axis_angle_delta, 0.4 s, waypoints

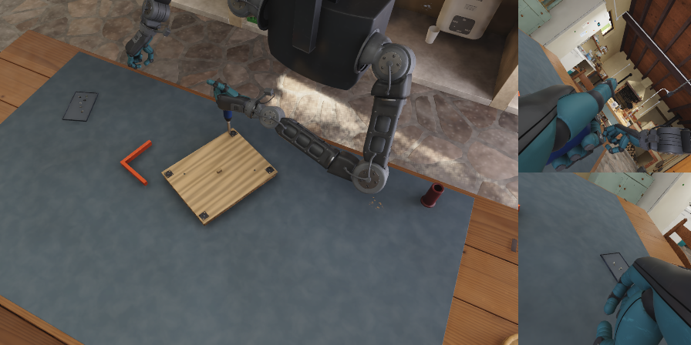R 260 -588 126, 0 1 -100, 91 -41 0, 3, tips 17 34 106, 18 60 107, 7 43 74, -10 40 66. L 228 -234 228, -50 -86 3, -86 50 -5, 0, tips 65 -96 79, 22 -35 70, 5 -35 72, -11 -32 69. Base. Camera 940 442 1172, -44 -32 -84, -58 81 0

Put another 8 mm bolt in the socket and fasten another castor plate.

right position: 0.0 0.1 0.0; rotation: -0.53 0.16 0.83 0.4; gripper: 0.2; thumb: 0.0 0.0 0.0; index: 0.0 0.0 0.0; middle: 0.0 0.0 0.0; ring: 0.0 0.0 0.0
left position: 0.2 0.2 -0.5; rotation: -0.52 0.81 0.26 0.8; thumb: 0.0 0.0 0.0; index: 0.0 -0.1 -0.4; middle: 0.0 -0.3 -0.4; ring: 0.0 -0.2 -0.4
base: 0.0 0.0 0.0
